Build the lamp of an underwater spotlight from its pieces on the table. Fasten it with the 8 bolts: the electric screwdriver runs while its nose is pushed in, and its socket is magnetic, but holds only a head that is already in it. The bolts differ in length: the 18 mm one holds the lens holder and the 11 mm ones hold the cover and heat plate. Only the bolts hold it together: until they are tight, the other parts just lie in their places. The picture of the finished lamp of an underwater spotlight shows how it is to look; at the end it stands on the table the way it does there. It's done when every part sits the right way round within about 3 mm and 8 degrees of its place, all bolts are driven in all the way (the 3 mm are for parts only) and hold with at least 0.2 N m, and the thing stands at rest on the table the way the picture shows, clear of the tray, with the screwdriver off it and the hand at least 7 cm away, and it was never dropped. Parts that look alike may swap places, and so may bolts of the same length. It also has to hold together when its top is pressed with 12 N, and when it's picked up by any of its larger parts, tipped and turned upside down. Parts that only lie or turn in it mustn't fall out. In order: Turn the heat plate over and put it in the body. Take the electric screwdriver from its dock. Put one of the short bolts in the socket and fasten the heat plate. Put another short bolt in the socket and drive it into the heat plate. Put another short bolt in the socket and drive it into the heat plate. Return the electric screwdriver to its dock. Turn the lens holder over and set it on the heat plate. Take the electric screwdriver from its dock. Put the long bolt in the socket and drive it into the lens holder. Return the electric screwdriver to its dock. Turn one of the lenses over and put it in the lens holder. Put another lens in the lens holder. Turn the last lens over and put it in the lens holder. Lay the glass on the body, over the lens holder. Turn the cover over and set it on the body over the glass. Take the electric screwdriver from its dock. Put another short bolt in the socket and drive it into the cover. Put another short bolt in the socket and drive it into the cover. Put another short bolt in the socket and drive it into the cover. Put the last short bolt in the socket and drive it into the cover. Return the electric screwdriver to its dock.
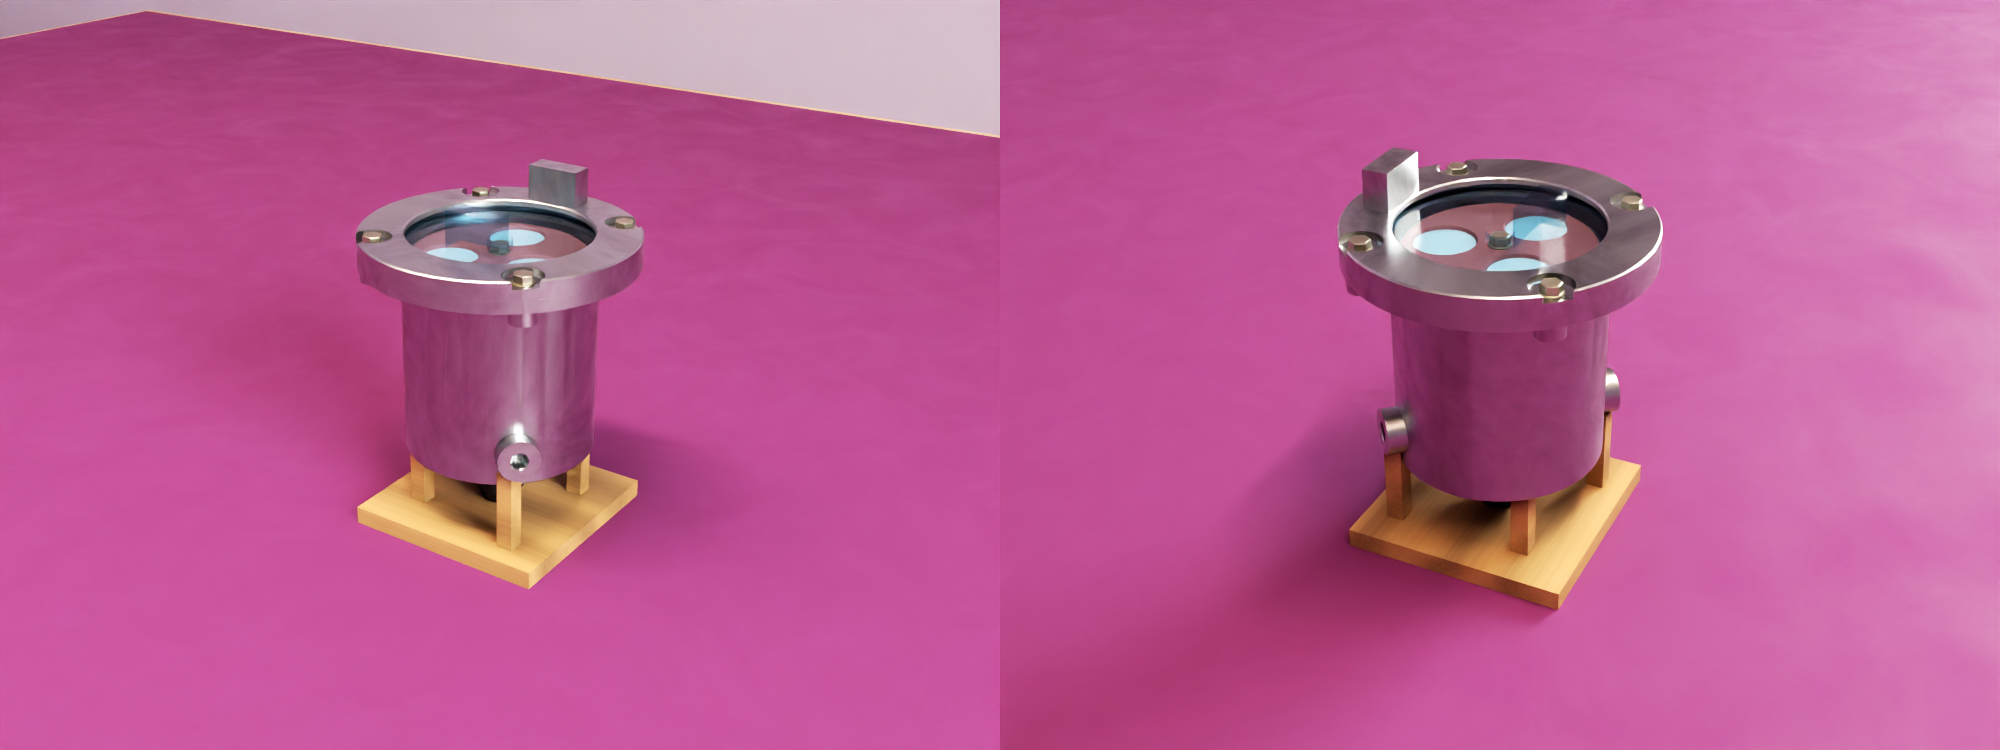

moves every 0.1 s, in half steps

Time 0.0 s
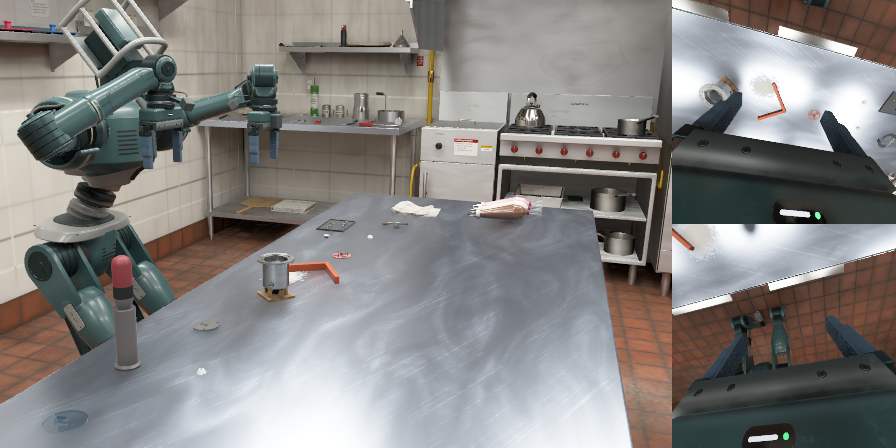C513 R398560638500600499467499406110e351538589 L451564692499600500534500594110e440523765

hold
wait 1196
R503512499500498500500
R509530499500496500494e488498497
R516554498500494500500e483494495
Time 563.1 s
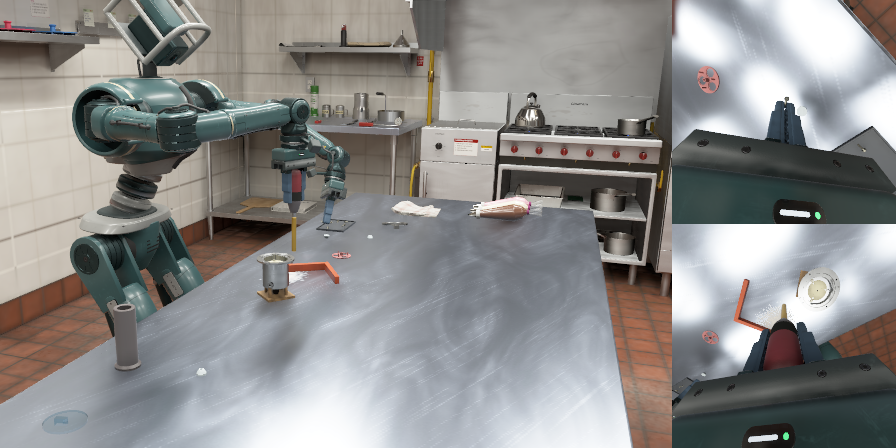C513 R473583652500600499437499422036e415536605 L492624763482590461473534590002e446543825

L481494387474474526500
L482496389476476527500
L481494391477476530500
L482494394477478530500
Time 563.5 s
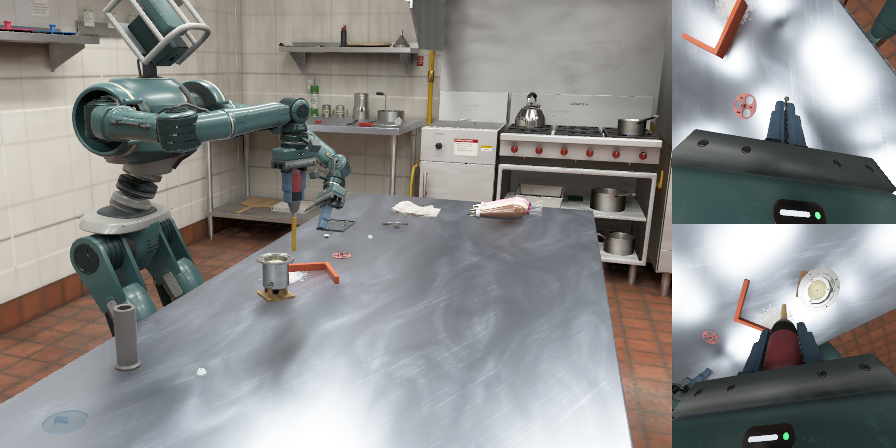C513 R473583652500600499437499422036e415536605 L488622739473577442450540577002e453549818

L484494395477478530500
L485494393478480532500e527530453
L486492391480480533500
L487492393480482533500
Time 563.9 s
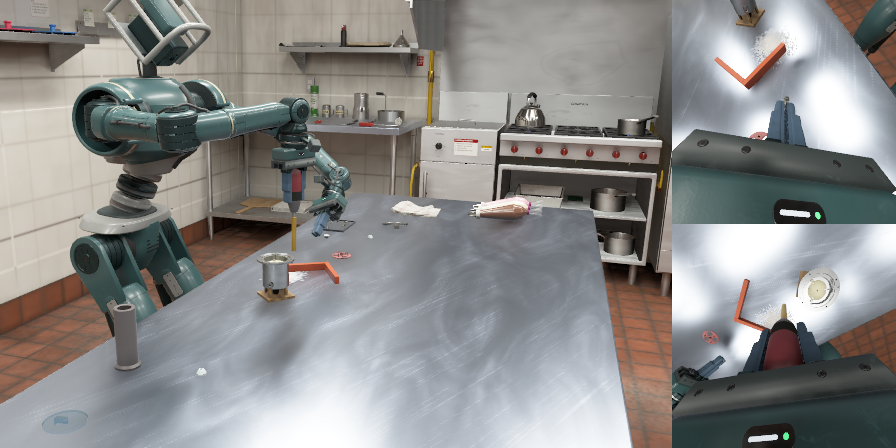C513 R473583652500600498437499422036e415536605 L484621716467560427430536562002e459556808

L484492395480484535500
L484494395480484535500
L483494396481486536500
L482492394483488538500
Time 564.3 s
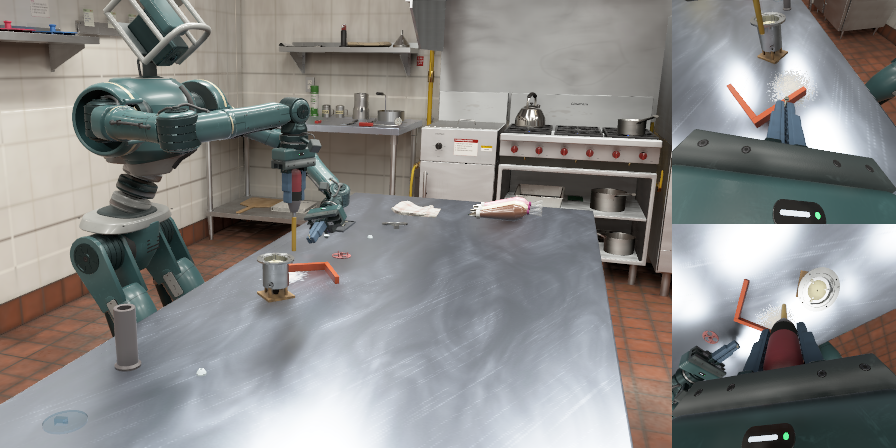C513 R473583652500600498437499422036e415536605 L481619694462539416416524549002e462566795

L484492395483490538500e501546421
L485492397481490536500
L485494403481492536500
L482498415487494527500
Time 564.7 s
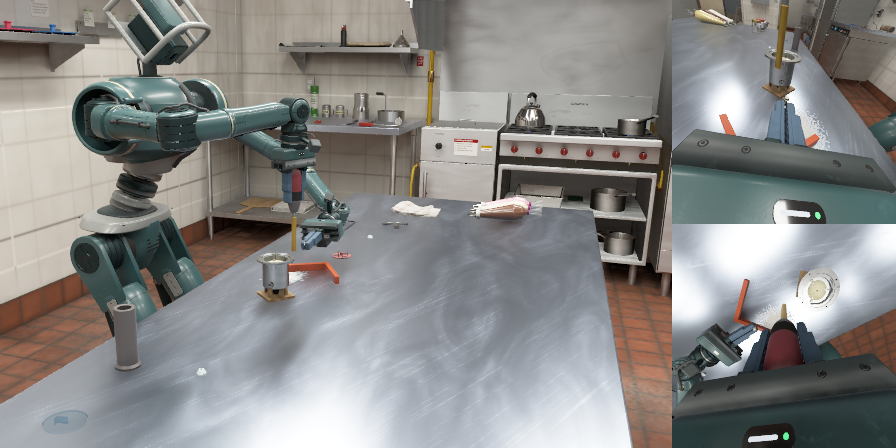C513 R473583652500600498437499422036e415536605 L478618672460517410409506542002e461576778

L482502426493498517500
L482504437
L477508439499500502500
L479508451
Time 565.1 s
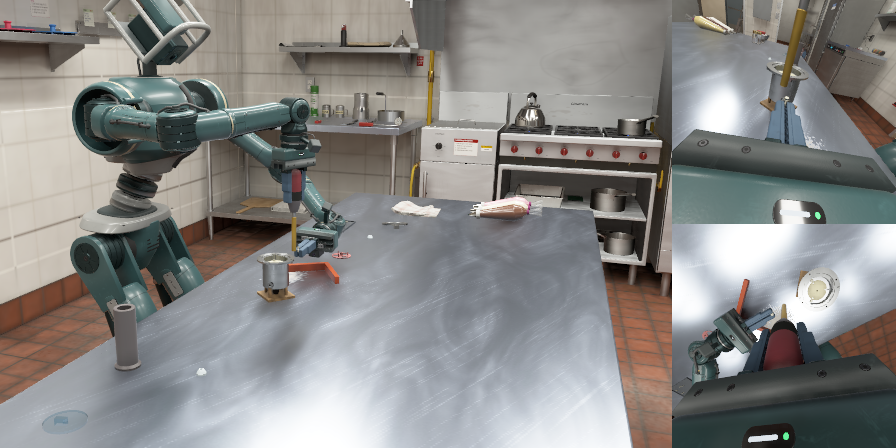C513 R473583652500600498437499422036e415536605 L474618658459511409409500541002e459581765

L483508463
L491504479
L495502491
hold
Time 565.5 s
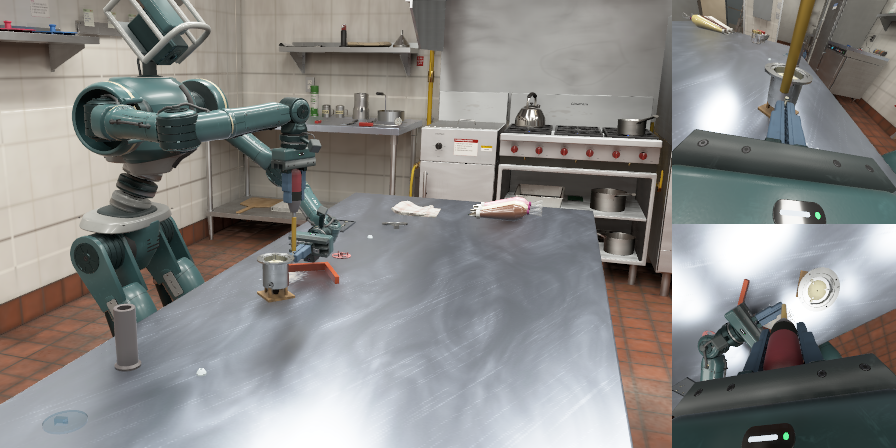C513 R473583652500600499437499422036e415536605 L472619653460511409409500541002e458582761

hold
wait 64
R499498504
R498498506
R497500507
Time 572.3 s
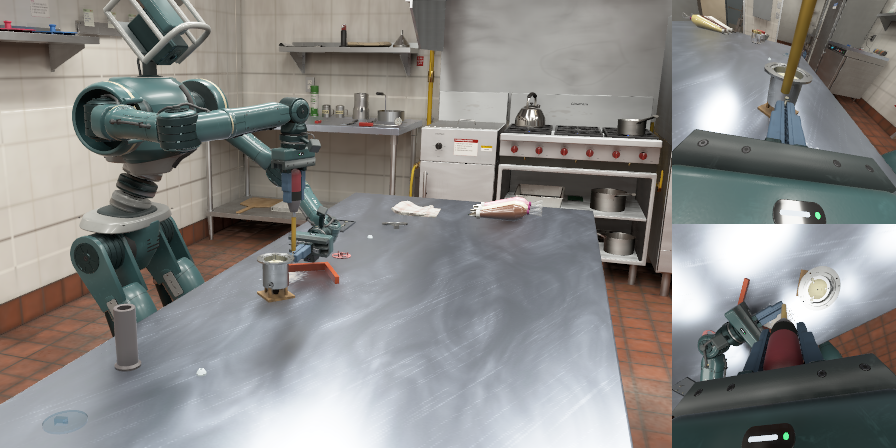C513 R473583653500600499437499422036e415536605 L472619653460511409409500541002e458582761

R497504507
R498506506
R499504502
R499502502
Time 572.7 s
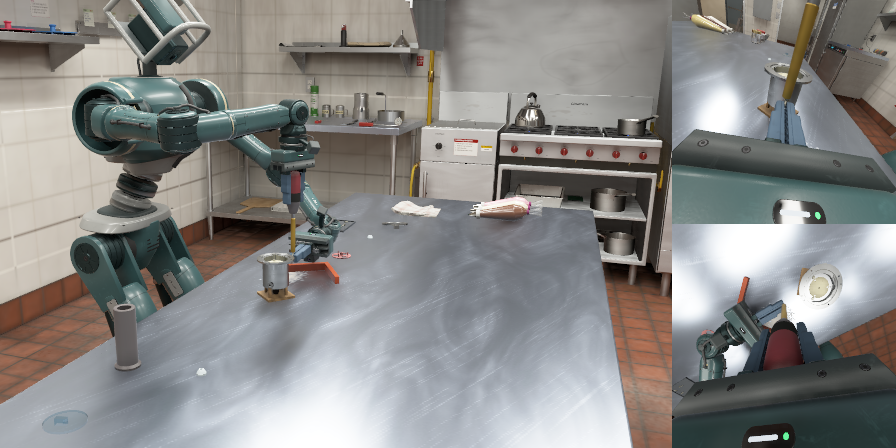C513 R472584653500600498437499422036e415536605 L472619653460511409409500541002e458582761

R499500504 L500498500
R501500503
R503500499
R501500498
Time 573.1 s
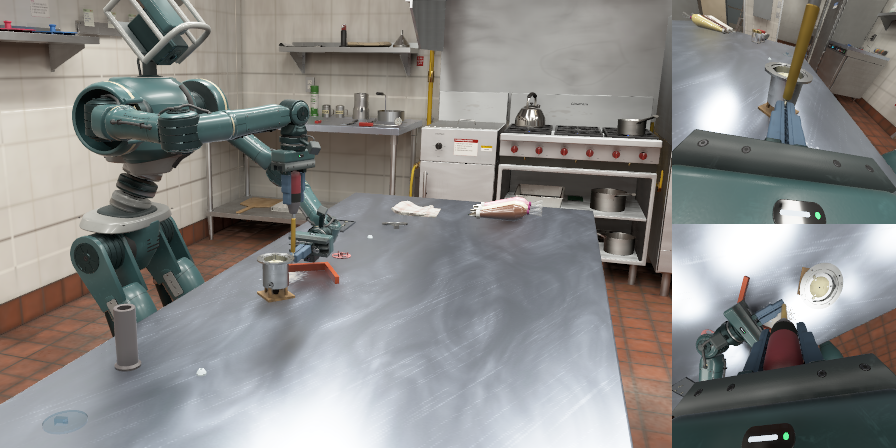C513 R473584654500600499437499422036e415536606 L472619653460511409409500540002e458582761

R500500500
R499502502
R500502500
R500504500
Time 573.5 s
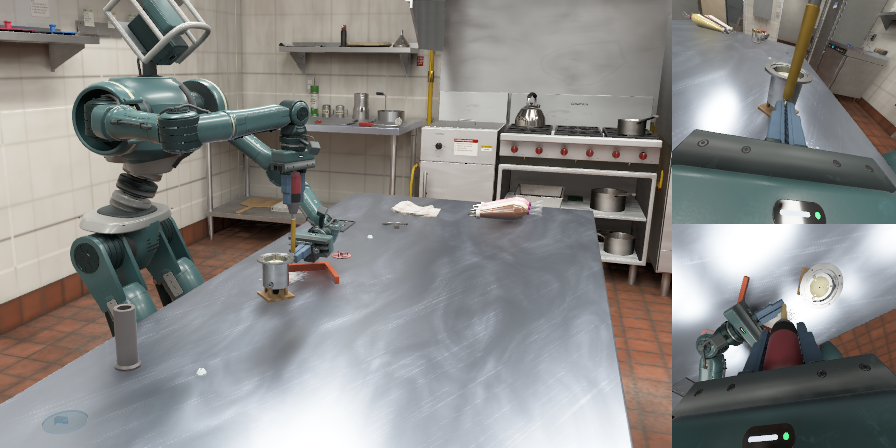C513 R473584654500600499437499422036e415537606 L472620653460512409409500541002e458582761

R500506500
R500508500
R500510500
R500512500
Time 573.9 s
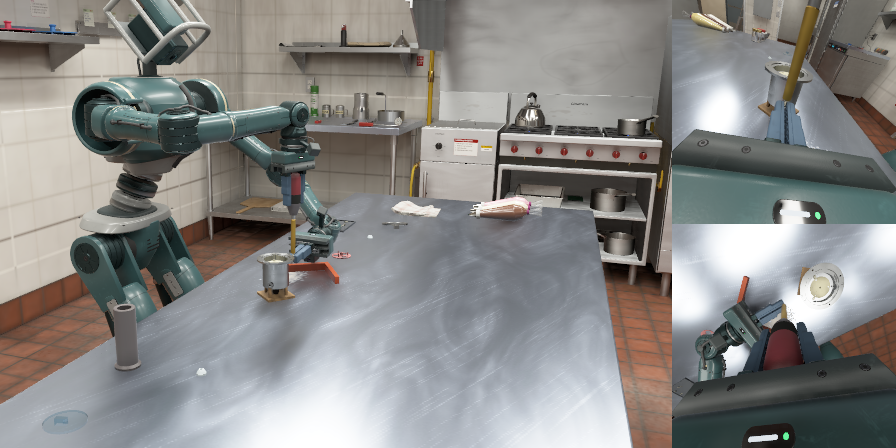C513 R473585654500600499437499422036e415537606 L472620653460512409409500540002e458582761

R500512500
R500512500 L498496499497500501505
R500510500
R500510500
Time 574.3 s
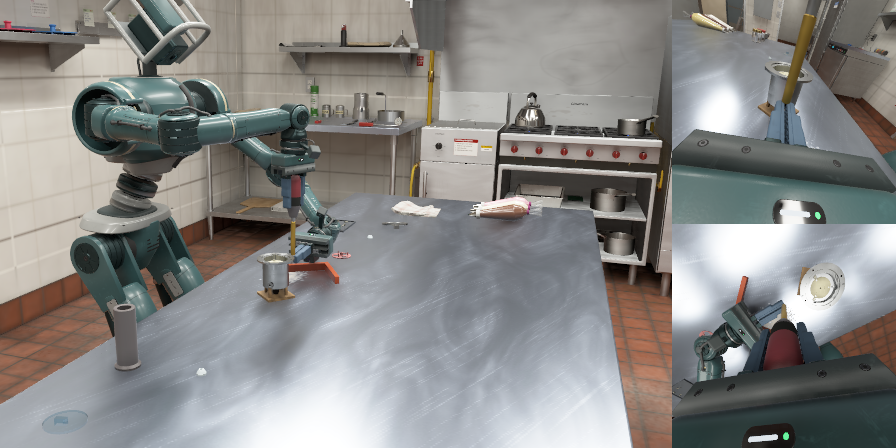C513 R473587654500600498437499422036e415538606 L472620653460512409409500540002e458582761

R499510502
R500512500
R500512500
R500498500 L500498500500500500500
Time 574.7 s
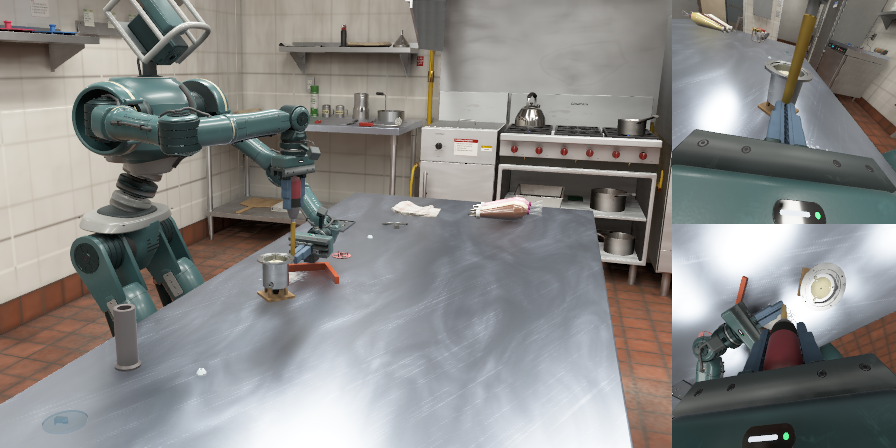C513 R473587654500600498437498422035e415538606 L472620653460512409409500541003e458582761

R500496500
hold
hold
hold
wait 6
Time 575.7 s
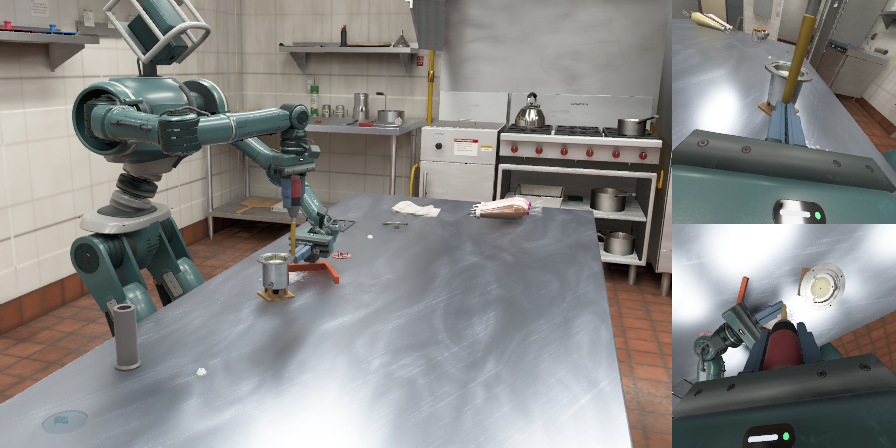C513 R473587654500600498437499422035e415538606 L472620653460512409409500540002e458582761

hold
hold
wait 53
L500498500500500500514
L500498500500500500512
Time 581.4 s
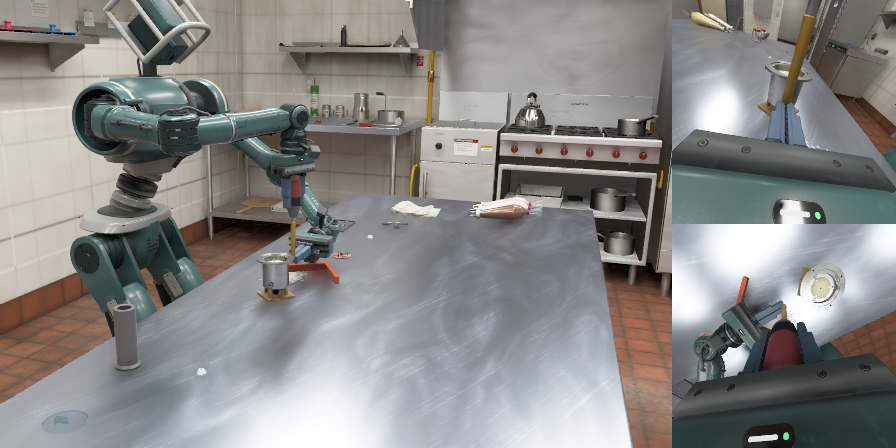C513 R473587654500600498437499422035e415538606 L472620653460512409409499540004e458582761

hold
L500498500
hold
L499504502
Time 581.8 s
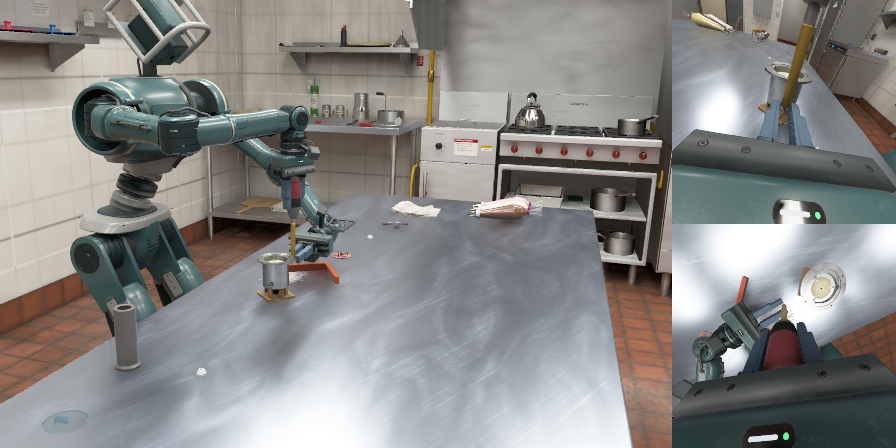C513 R473587654500600499437499422035e415538605 L472620653460512409409500541014e458582761

R500490500
R500474500
R498462495 L498500499500500500506
R490462483 L498500495
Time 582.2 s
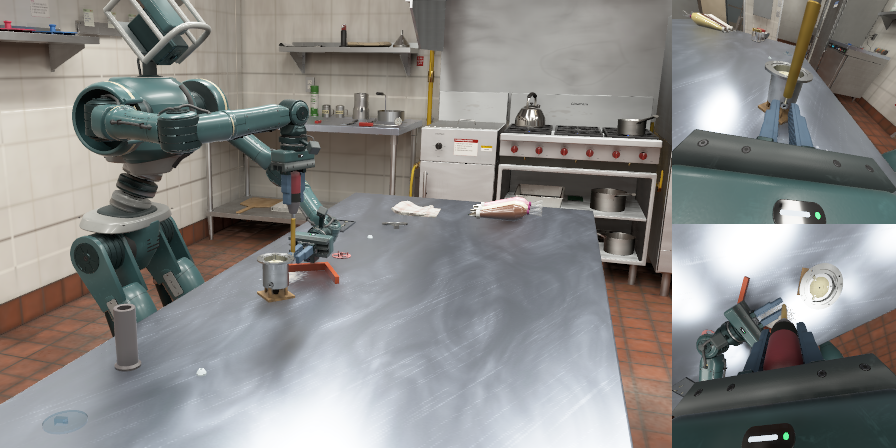C513 R472583653500600499437499422035e415536605 L472620653460512409409500540018e458582761

R479468466499500502500 L494500489503500497516
R465474443 L492498482508500497500
R455478428497500503500 L489496478510500497519
R454480421 L487498478510500496500
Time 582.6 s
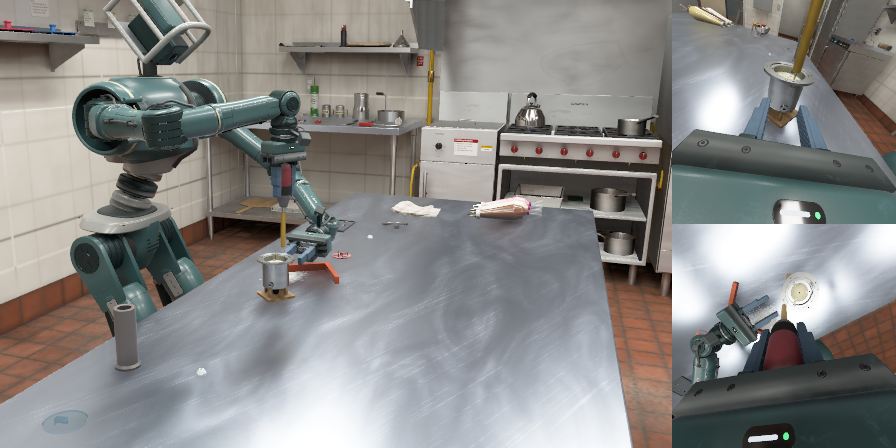C513 R466578643499600497437498422035e407534598 L470620649460516410409499541043e459580759

R461484431499500504500 L487498478509500495519
R470496447 L489498478509500495500
R480508468 L491500479510500496520
R491518486 L492498477510500496500
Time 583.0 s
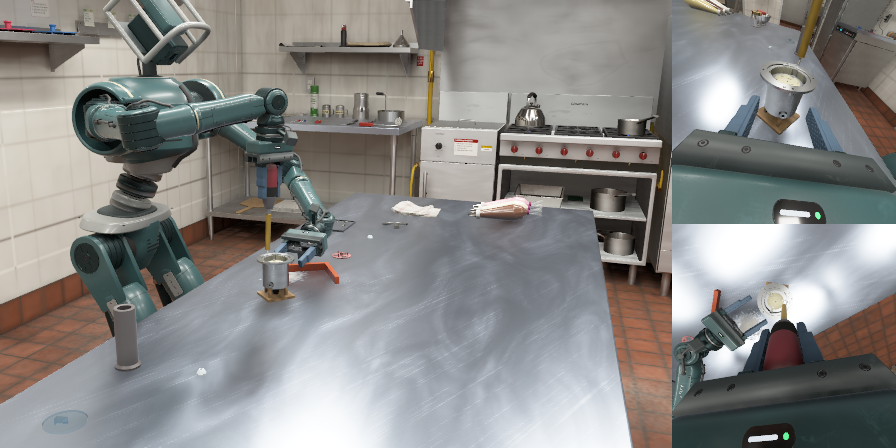C513 R460577632498600497437496422035e398534592 L468619645460523411409500541066e461577757

R497520497 L488500476509500495514
R499512502497500501500 L488504471508500497500
L484508465505500498500
L479512455503500499500
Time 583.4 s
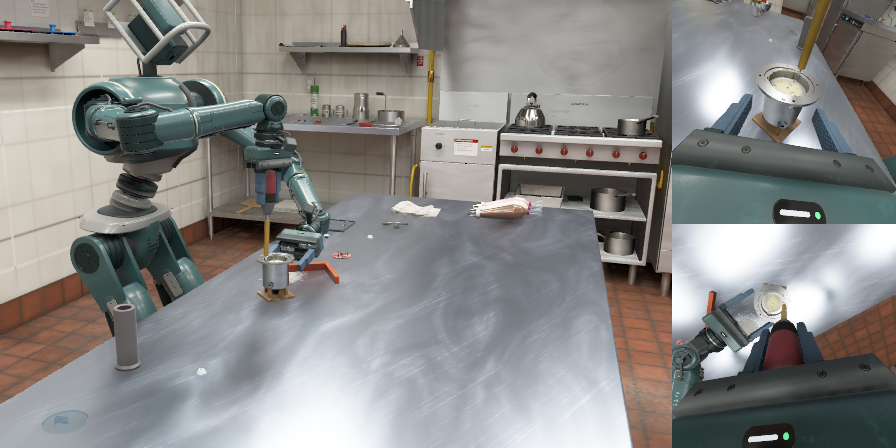C513 R459580631497600496437495422035e398535592 L465620639461530413409499541084e461575751

L476514452
L480514460
L489510474
R500498500 L496504488
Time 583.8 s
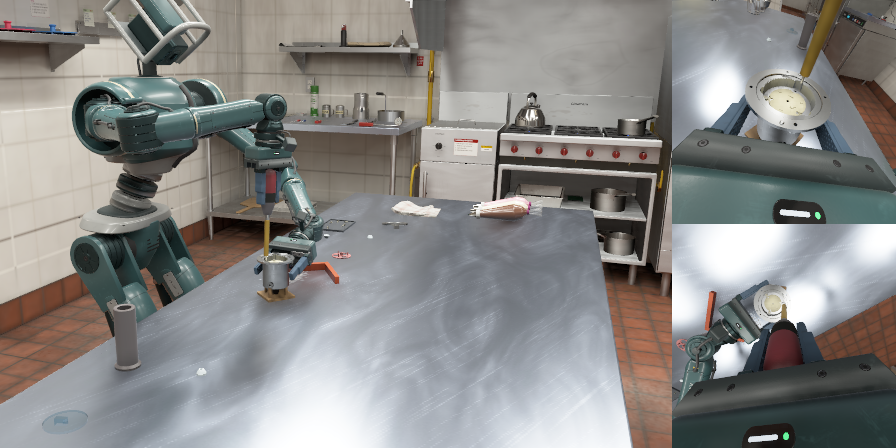C513 R459580631497600496437495422035e398535592 L461623630461530413409499541084e457577742

L500500496
hold
L499500502500500500460
L499500502500500500460
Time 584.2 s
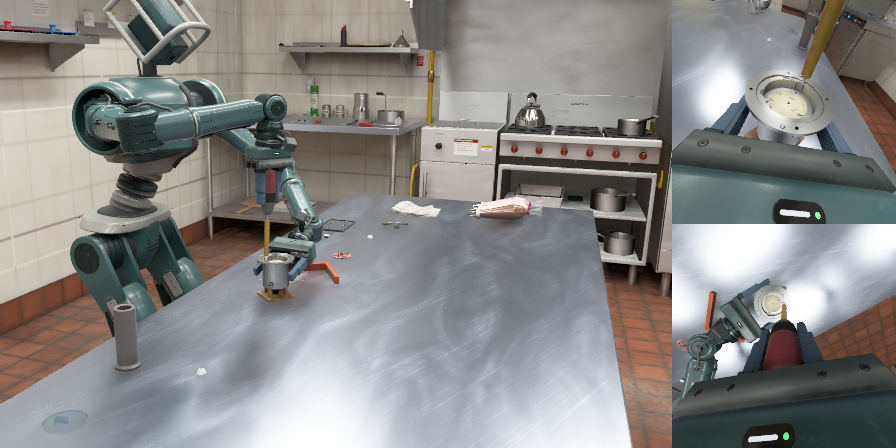C513 R459580631497600496437495422035e398535592 L461623630461530413409499541081e457577742

L500500500500500500460
L500500500500500500460
L500500500500500500460
L500500500500500500490
L500500500500500500490
L500500500500500500490
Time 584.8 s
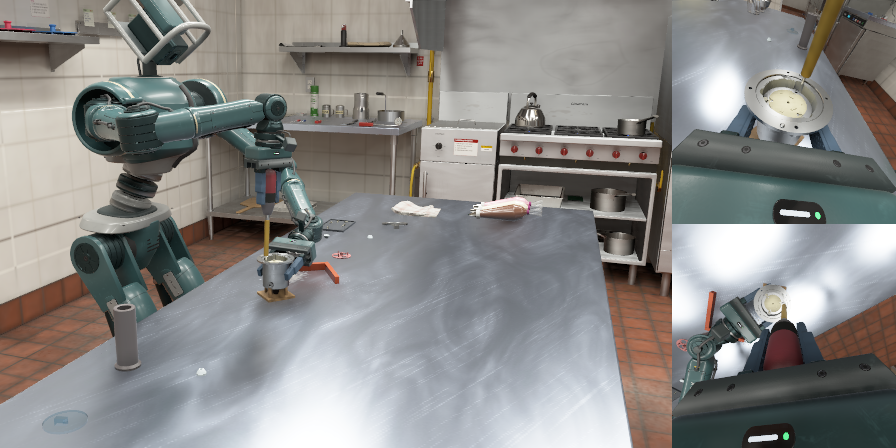C513 R459580631497600496437495422035e398535592 L461623630461530413409500541063e457577742

hold
hold
hold
hold
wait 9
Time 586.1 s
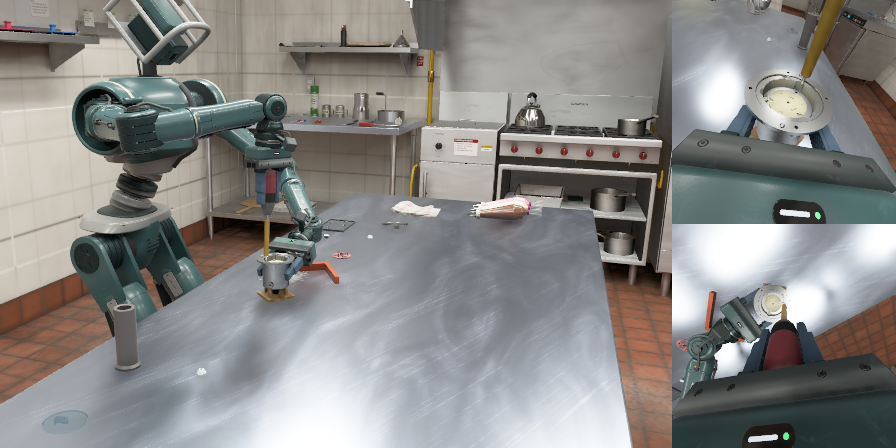C513 R459580631497600496437495422035e398535592 L461623630461530413409500541063e457577742

hold
hold
hold
hold
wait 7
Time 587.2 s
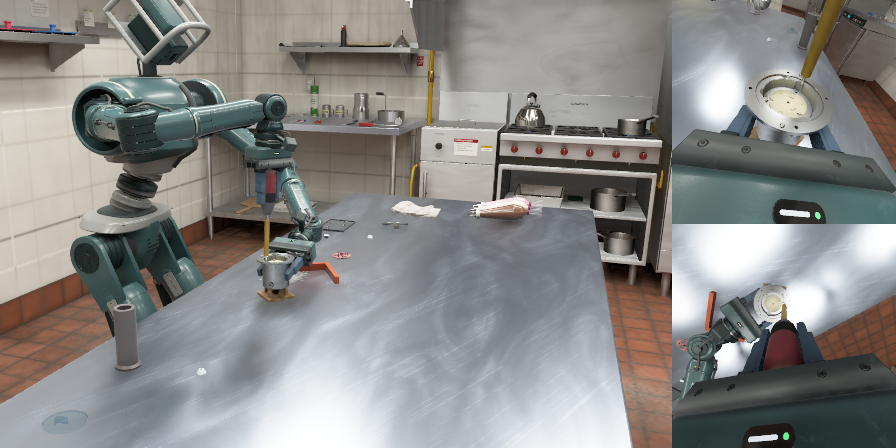C513 R459580631497600496437495422035e398535592 L461623630461530413409500541063e457577742

hold
hold
hold
hold
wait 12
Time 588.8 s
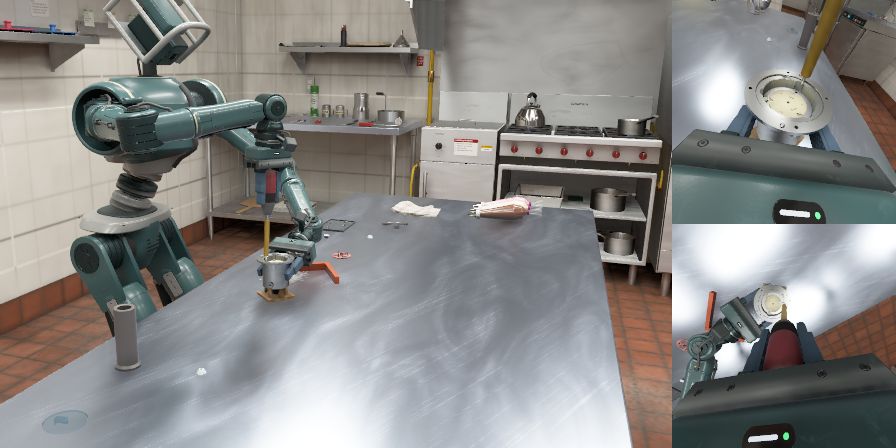C513 R459580631497600496437495422035e398535592 L461623630461530413409500541063e457577742

hold
hold
hold
hold
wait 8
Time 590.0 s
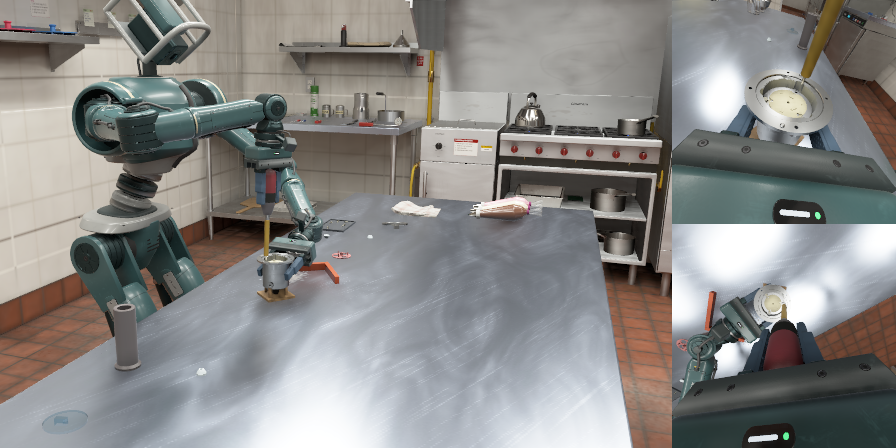C513 R459580631497600496437495422035e398535592 L461623630461530413409500541063e457577742

hold
hold
hold
hold
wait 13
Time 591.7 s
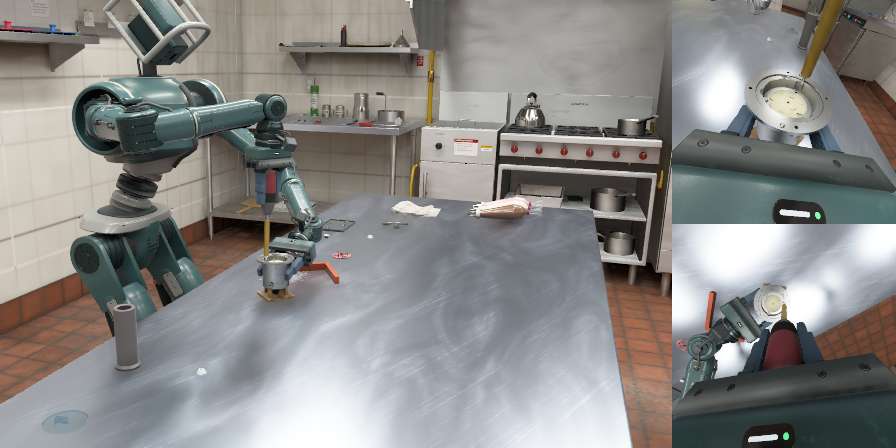C513 R459580631497600496437495422035e398535592 L461623630461530413409500541063e457577742

hold
hold
hold
hold
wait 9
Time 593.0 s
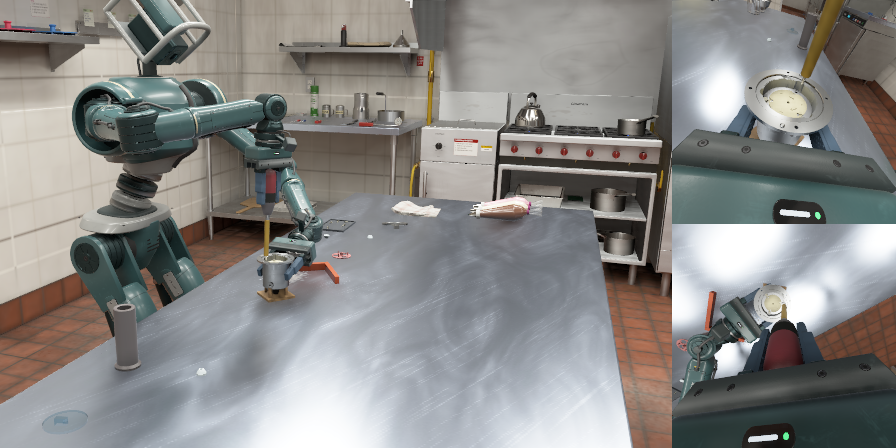C513 R459580631497600496437495422035e398535592 L461623630461530413409500541063e457577742

hold
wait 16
R504502500
R506506500
R506508500
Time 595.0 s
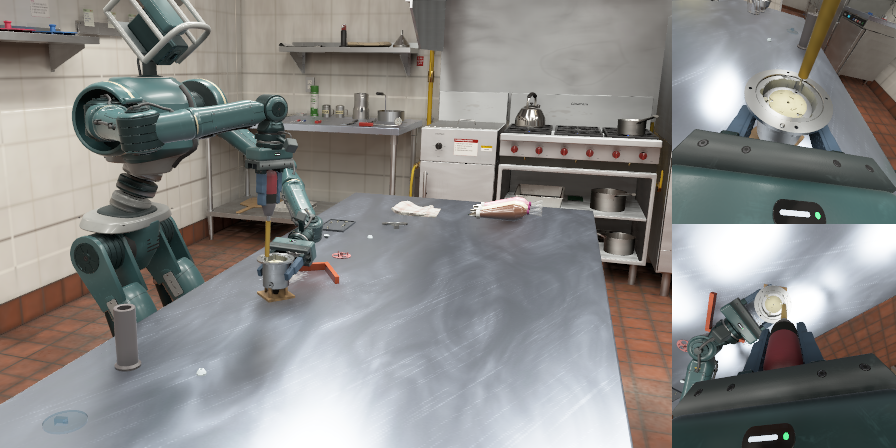C513 R460581631497600496437495422035e399535592 L461623630461530413409500541063e457577742

R502506501
R500506500
R500506500
R502504501
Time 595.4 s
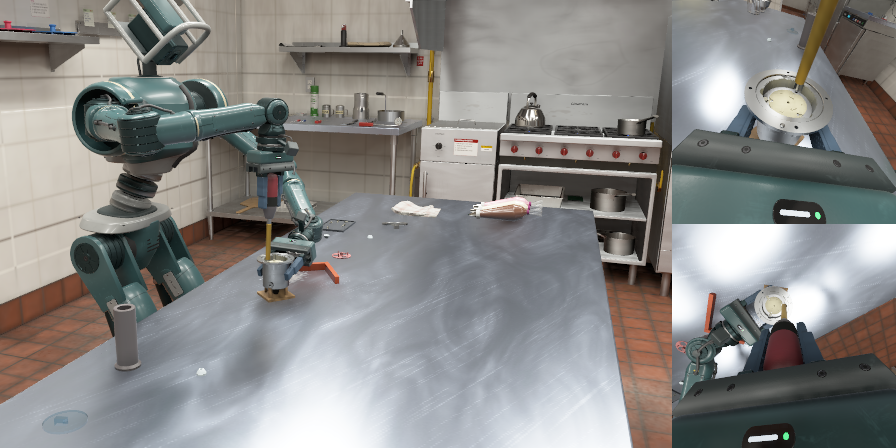C513 R460582631497600496437495422035e399536592 L461623630461530413409500541063e457577742

R500502500
R500502500
hold
R500500500
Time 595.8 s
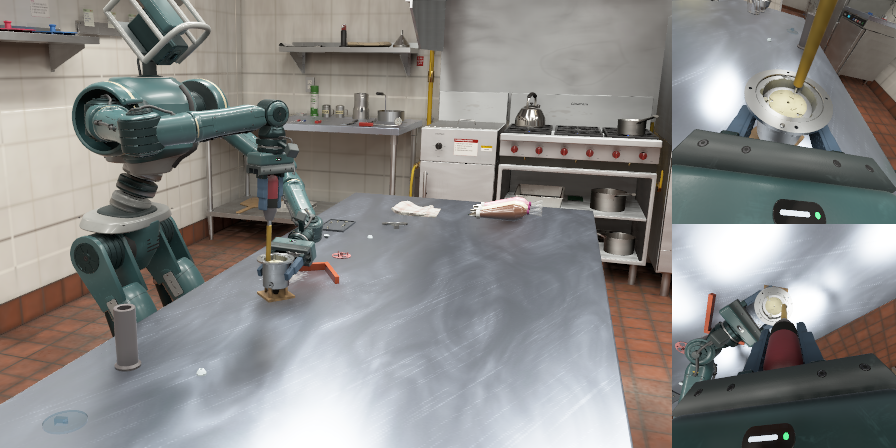C513 R460583631497600496437495422035e399536592 L461623630461530413409500541063e457577742

R500502500
hold
R500498500
hold
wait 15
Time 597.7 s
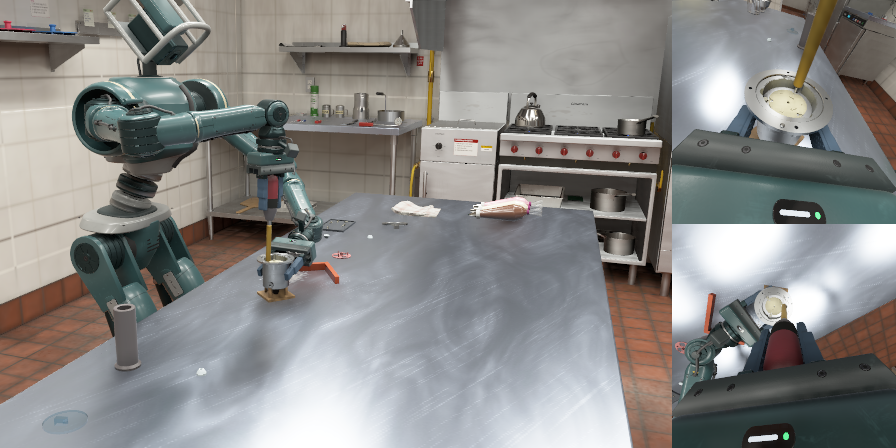C513 R460583631497600496437495422035e399537592 L461623630461530413409500541063e457577742

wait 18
R502498501
hold
R499498502
R495498502
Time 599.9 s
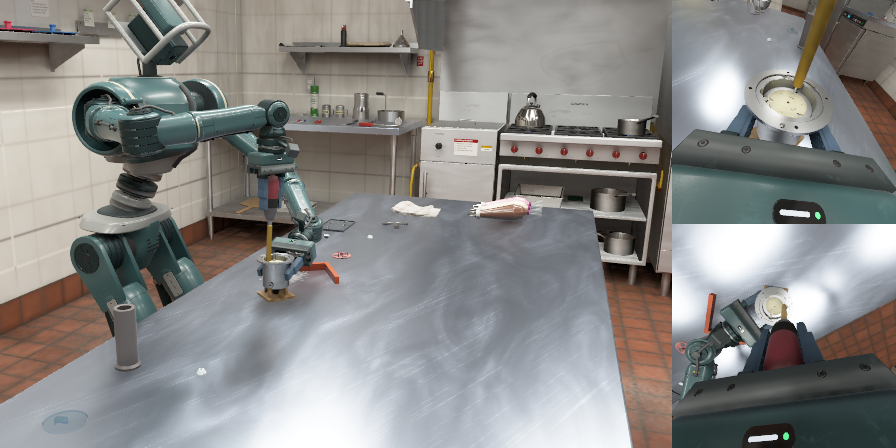C513 R460583631497600496437495422035e399536592 L461623630461530413409500541063e457577742

R498498499
R501498496
R502498501
R500498504
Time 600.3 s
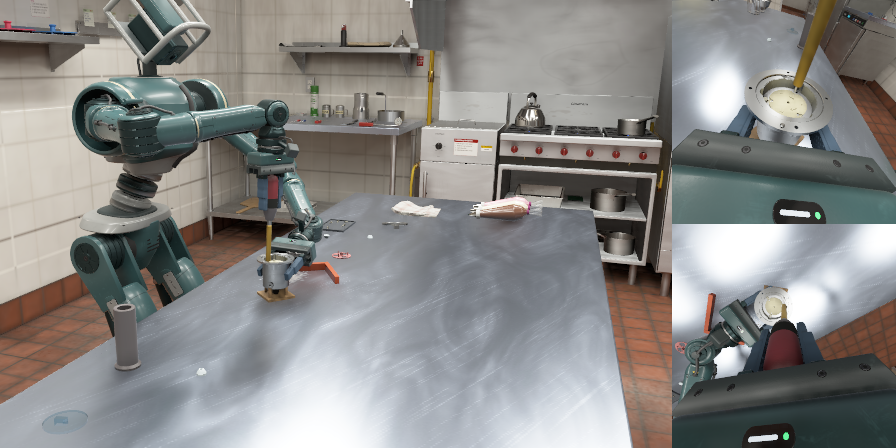C513 R460583631497600496437495422035e399537592 L461623630461530413409500541063e457577742

R499498502
R499498497
R501498498
R501500503
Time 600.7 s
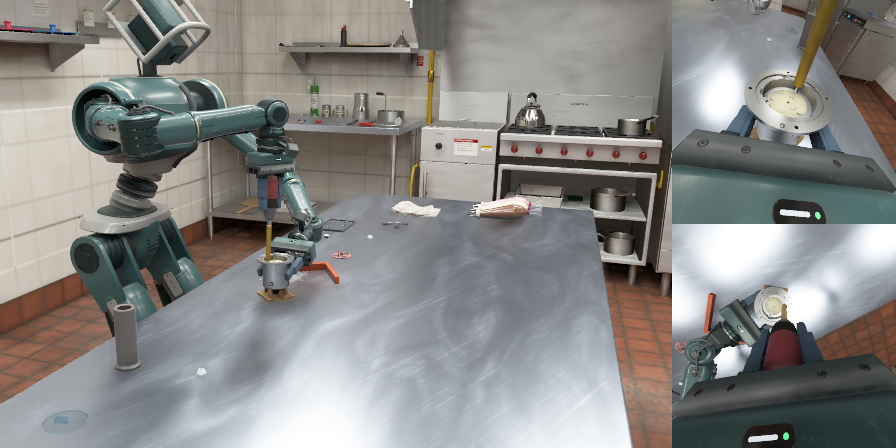C513 R460583631497600496437495422035e399537592 L461623630461530413409500541063e457577742

hold
R497500501
R498502499
hold
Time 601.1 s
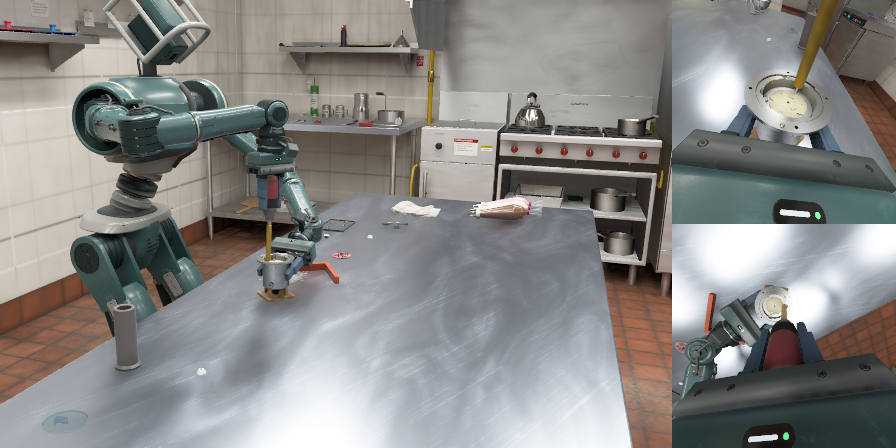C513 R460583631497600496437495422035e399537592 L461623630461530413409500541063e457577742

R500506500
R500508500500500500500
R500498500
hold
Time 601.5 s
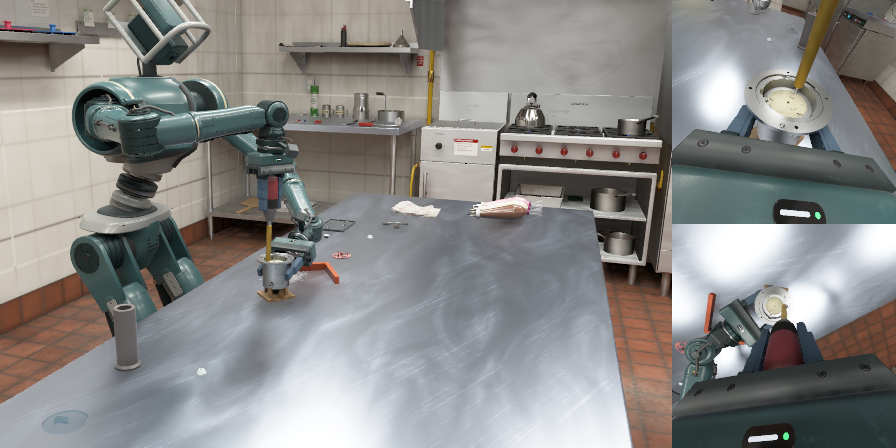C513 R460583631497600496437495422035e399537592 L461623630461530413409500541063e457577742

hold
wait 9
R500496500
R500490500
R500486500
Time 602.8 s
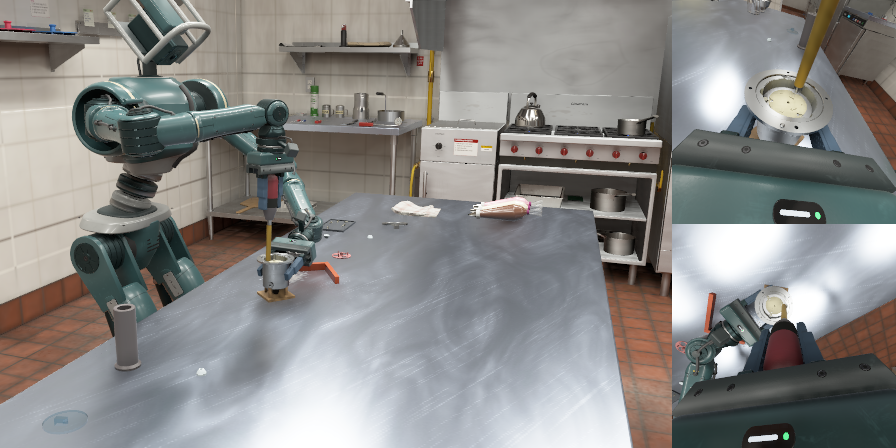C513 R460583631497600496437495422035e399536592 L461623630461530413409500541063e457577742

R500484500
R500488500
hold
hold
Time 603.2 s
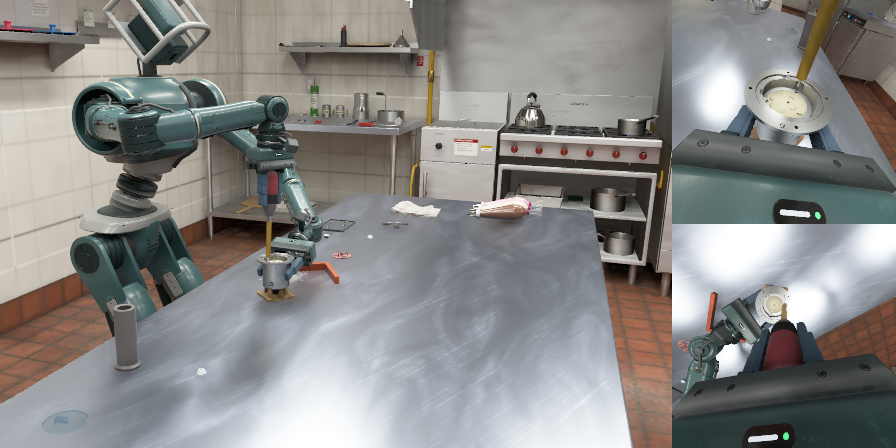C513 R460581631497600496437495422035e399536592 L461623630461530413409500541063e457577742

hold
hold
hold
hold
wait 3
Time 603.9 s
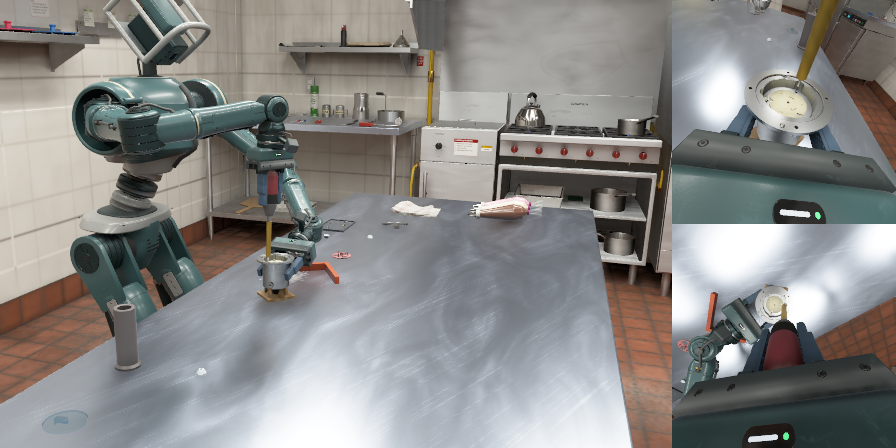C513 R460581631497600496437495422035e399536592 L461623630461530413409500541063e457577742

hold
hold
hold
hold
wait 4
